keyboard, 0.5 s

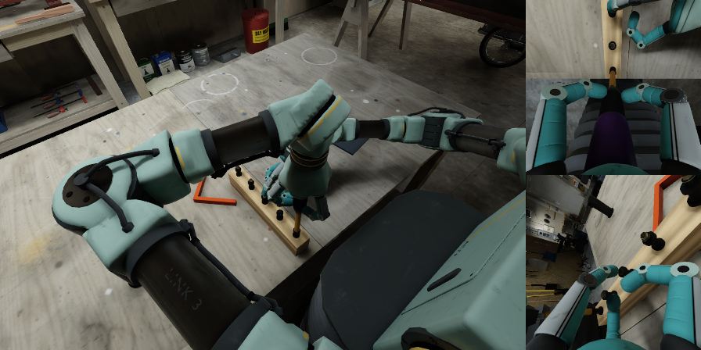R -16 558 384, -73 37 -57, 29 93 23, 10, tips 0 0 147, 17 10 109, -16 10 108. L 58 463 282, -1 100 1, 39 -1 92, 26, tips 0 21 132, 22 -6 134, -16 -12 133. Base. Camera 661, -4 78 62, 100 5 0

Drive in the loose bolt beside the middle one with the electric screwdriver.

L> x15 index -1 -5 0 middle -2 1 0
